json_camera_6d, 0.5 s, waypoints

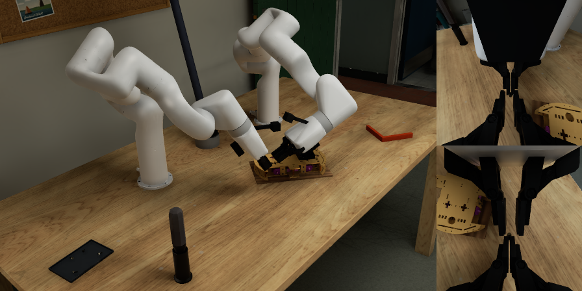R 145 53 1461, 52 69 50, 29 40 -87, 2. L 200 26 1464, -80 60 1, -30 -40 87, 13. Camera 815, -6 -90 -44
{"right": {"position": [0.145, 0.053, 1.461], "rotation": [0.802, -0.598, -0.008, 0.293, 0.405, -0.866], "gripper": 0.002}, "left": {"position": [0.200, 0.026, 1.464], "rotation": [-0.527, -0.689, -0.498, -0.296, -0.400, 0.867], "gripper": 0.013}}

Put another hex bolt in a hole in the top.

{"right": {"position": [0.146, 0.054, 1.461], "rotation": [0.801, -0.598, -0.009, 0.291, 0.404, -0.867], "gripper": 0.000}, "left": {"position": [0.185, 0.036, 1.464], "rotation": [-0.529, -0.690, -0.494, -0.289, -0.401, 0.869], "gripper": 0.013}}
